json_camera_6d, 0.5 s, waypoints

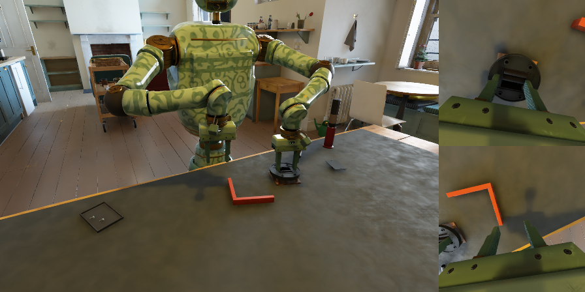R -6 41 815, 1 91 42, -99 6 -11, 52. L 245 76 904, 1 91 41, -99 6 -11, 52. Base. Camera 1252, -1 -91 -41
{"right": {"position": [-0.006, 0.041, 0.815], "rotation": [0.123, 0.412, -0.903, -0.992, 0.058, -0.109], "gripper": 0.052}, "left": {"position": [0.245, 0.076, 0.904], "rotation": [0.127, 0.410, -0.903, -0.992, 0.064, -0.111], "gripper": 0.052}, "base": [0.000, 0.000, 0.000]}

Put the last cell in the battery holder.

{"right": {"position": [-0.006, 0.041, 0.815], "rotation": [0.123, 0.411, -0.903, -0.992, 0.058, -0.109], "gripper": 0.052}, "left": {"position": [0.261, 0.049, 0.925], "rotation": [0.292, 0.393, -0.872, -0.956, 0.131, -0.261], "gripper": 0.083}, "base": [0.000, 0.000, 0.000]}
